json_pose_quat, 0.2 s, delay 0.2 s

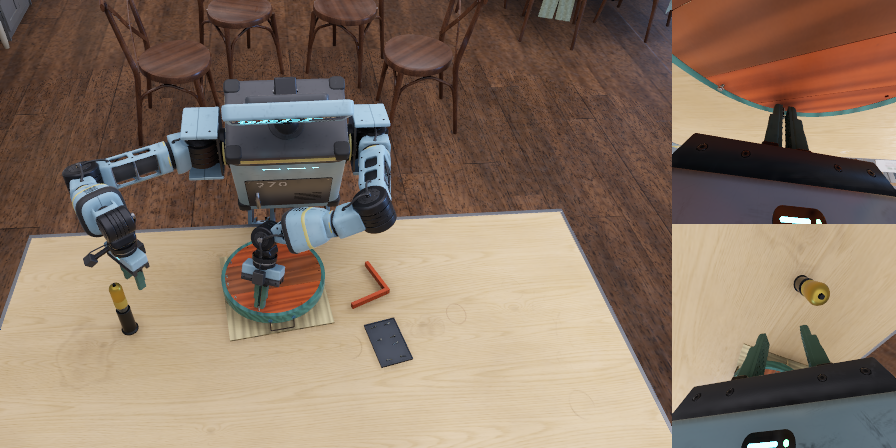R 456 -414 247, -1 0 -100, -71 -71 1, 44. L 442 -99 96, 42 -15 -90, 36 93 1, 6. Base. Camera 1505 -17 1495, -70 8 -71, 9 100 3
{"right": {"position": [0.456, -0.414, 0.247], "rotation": [0.001, 0.924, -0.383, -0.003], "gripper": 0.044}, "left": {"position": [0.442, -0.099, 0.096], "rotation": [0.224, 0.177, 0.958, -0.037], "gripper": 0.006}, "base": [0.000, 0.000, 0.000]}

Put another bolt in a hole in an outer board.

{"left": {"position": [0.441, -0.103, 0.094], "rotation": [0.222, 0.177, 0.958, -0.037], "gripper": 0.000}}
